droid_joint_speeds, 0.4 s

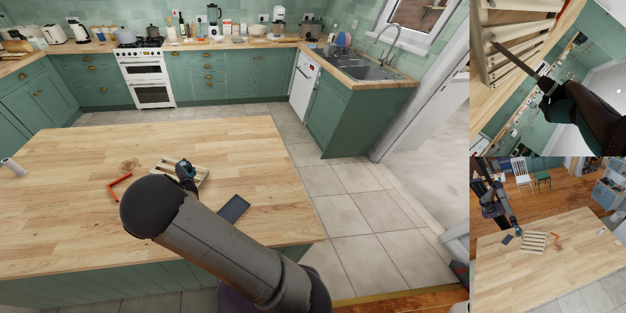R joints -63 53 -29 107 41 -48 -90, 605 254 195, 86 -50 -11, 49 86 -13, 0, tips 35 64 102, 20 38 67, 6 37 67, -9 33 62, -22 32 59. Torso joints 679. Base. Camera 22 145 807, 70 -9 -71, -13 -99 0

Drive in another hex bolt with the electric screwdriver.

[0.01, 0.01, 0.00, 0.00, -0.01, 0.00, 0.01, 1.00, 0.000, 0.000, 0.000, 0.000, 0.000, 0.000, 0.000, 0.000, 0.000, 0.000, 0.000, 0.000, 0.000, 0.000, 0.000, 0.000, 0.000, 0.000, 0.000]
